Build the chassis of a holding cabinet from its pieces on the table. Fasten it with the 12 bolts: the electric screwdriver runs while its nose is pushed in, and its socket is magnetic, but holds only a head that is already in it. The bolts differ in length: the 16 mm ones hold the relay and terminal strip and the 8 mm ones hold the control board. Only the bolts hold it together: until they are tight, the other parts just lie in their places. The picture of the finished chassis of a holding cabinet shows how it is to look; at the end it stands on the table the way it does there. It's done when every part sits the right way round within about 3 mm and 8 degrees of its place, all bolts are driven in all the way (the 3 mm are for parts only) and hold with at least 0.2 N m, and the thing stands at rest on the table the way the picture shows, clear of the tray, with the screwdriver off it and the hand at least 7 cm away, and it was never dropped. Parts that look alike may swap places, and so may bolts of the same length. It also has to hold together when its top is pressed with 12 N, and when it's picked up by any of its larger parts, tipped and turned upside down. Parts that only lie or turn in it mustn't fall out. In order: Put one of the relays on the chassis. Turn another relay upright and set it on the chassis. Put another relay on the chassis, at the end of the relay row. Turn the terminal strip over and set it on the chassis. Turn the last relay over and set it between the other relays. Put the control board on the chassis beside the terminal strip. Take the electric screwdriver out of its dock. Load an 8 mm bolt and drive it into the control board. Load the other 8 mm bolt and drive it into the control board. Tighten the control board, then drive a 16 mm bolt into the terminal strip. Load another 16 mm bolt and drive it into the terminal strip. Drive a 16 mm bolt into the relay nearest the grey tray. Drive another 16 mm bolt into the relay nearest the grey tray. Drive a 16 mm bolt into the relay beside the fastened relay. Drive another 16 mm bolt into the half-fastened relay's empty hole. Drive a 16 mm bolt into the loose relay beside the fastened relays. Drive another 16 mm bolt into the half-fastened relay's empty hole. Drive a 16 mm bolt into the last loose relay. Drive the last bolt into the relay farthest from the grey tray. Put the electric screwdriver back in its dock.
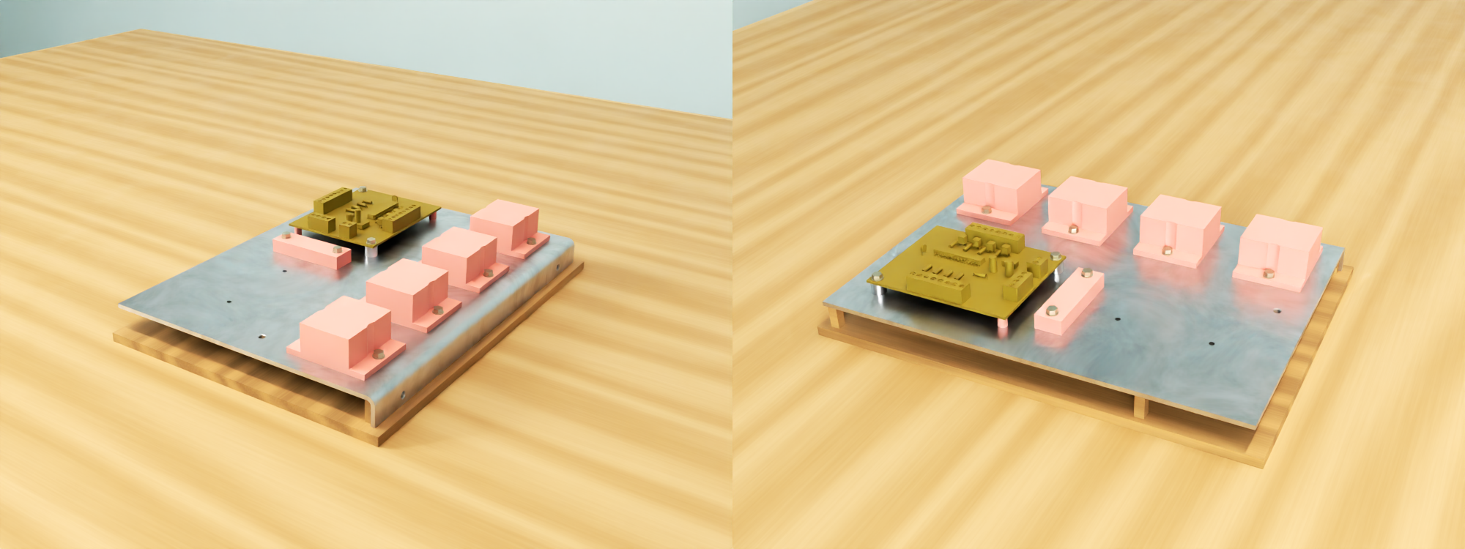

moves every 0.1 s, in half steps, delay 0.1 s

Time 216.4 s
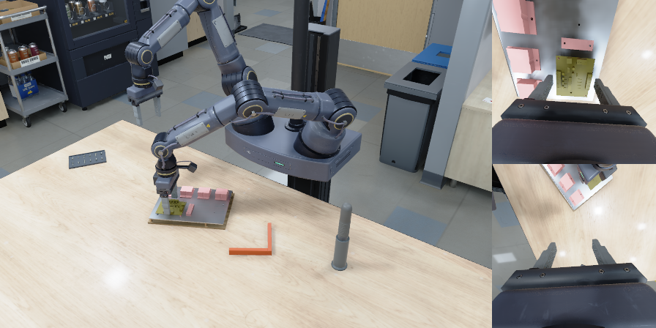C533 R414680602500600500435501424070e460590657 L430738559499600497486497401081e499642559

L533450489502500500503
L552450479
L566454470500500500497
L578458467
L587462463500498500496
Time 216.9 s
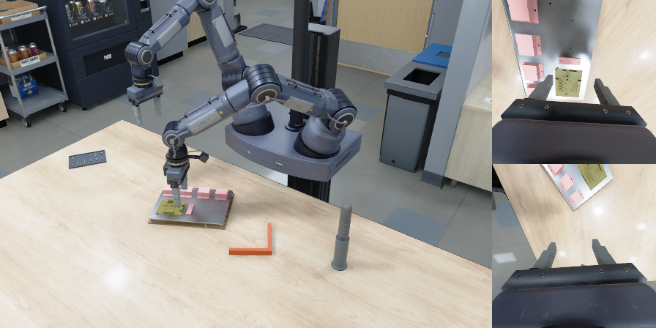C533 R414680602500600500435501424070e460590657 L443726554498600498486497401083e509628554

L587466463
L587468461
L588468457502498499500
L587468454502498499497
L584468458500498498507
